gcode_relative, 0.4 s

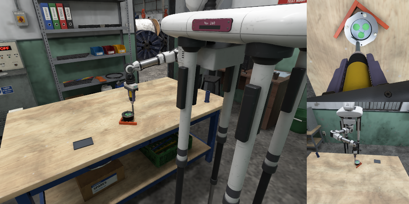R 677 128 176, 0 -1 -100, 99 11 0, 33. Base. Camera -361 636 678, 75 -50 -42, -56 -83 -2

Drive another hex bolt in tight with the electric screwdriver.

G91 G1 X7.6 Y22.3 Z1.1 A-11.1 B3.9 C-0.2 S0.1
